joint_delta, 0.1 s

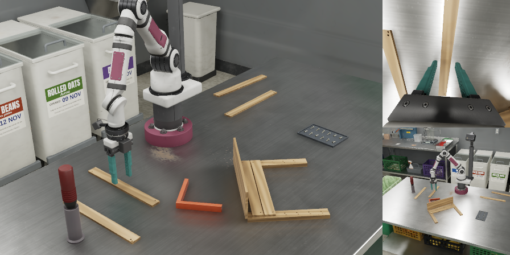R joints 69 35 118 -8 31 -77, 123 -327 39, 0 0 -100, 0 100 0, 46. Camera 1293 -1259 952, -61 65 -45, 74 67 -3

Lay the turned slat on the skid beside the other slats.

R500500500500500505500
